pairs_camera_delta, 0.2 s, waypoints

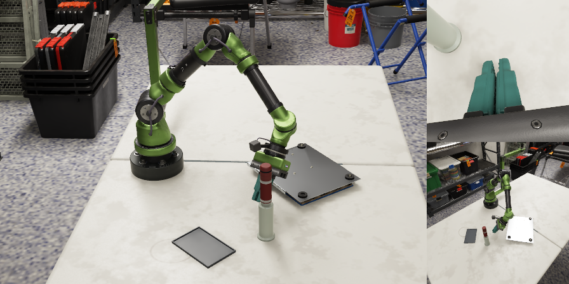R 127 155 1751, -33 94 0, -77 -27 58, 6. Camera 1019, -4 -88 -47

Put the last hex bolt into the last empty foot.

position x=+28 y=-9 z=+7 rotation rx=-6.5 ry=-4.3 rz=+3.3 grip=-6
